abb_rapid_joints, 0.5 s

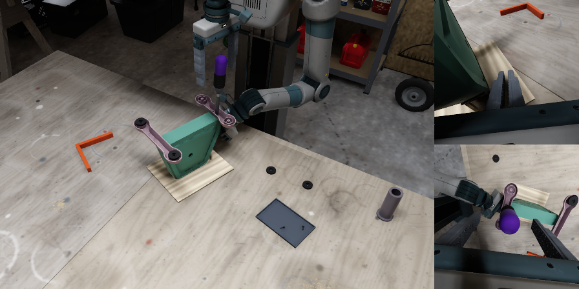R joints 98 2 -84 103 -81 94 -156, 459 114 340, 0 0 -100, 98 -21 0, 112. L joints -12 6 -18 123 -157 58 -24, 486 27 22, 63 -54 -56, -66 -75 0, 8. Torso joints 752. Base. Camera 1257 616 976, -61 -38 -70, -53 85 0
T_ROB_R: MoveAbsJ [97.6,1.9,-84.0,102.7,-81.1,94.4,-156.5], vmax, fine, tool0;
T_ROB_R: g_MoveTo 112.5;
T_ROB_L: MoveAbsJ [-11.6,5.9,-17.7,122.8,-157.0,57.8,-24.4], vmax, fine, tool0;
T_ROB_L: g_MoveTo 7.9;
Set_torso [752.4];
Set_base [0.0,0.0,0.0];

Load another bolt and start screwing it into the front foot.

T_ROB_R: MoveAbsJ [98.7,0.7,-85.8,100.4,-79.7,94.1,-139.7], vmax, fine, tool0;
T_ROB_L: MoveAbsJ [-11.2,5.5,-18.0,120.0,-158.4,59.3,-24.3], vmax, fine, tool0;
T_ROB_L: g_MoveTo 9.0;
Set_torso [754.7];
